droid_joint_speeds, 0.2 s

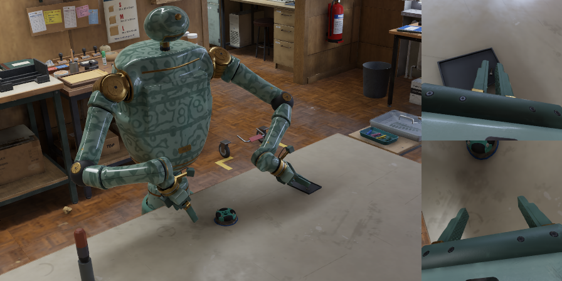R joints 31 41 -31 107 -147 108 92, 431 -199 864, 0 42 -91, 100 1 0, 90. L joints 59 38 -97 95 58 -126 -3, 476 339 795, 40 71 -58, 87 -49 -1, 13. Torso joints 338. Base. Camera 1682 -1003 1797, -73 54 -41, 61 79 -4

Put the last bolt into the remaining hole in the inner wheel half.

[0.00, 0.00, 0.00, 0.00, 0.00, 0.00, 0.00, 0.18, -0.02, -0.02, -0.02, -0.06, -0.05, 0.05, -0.01, 0.88, 0.000, 0.000, 0.000, 0.00]
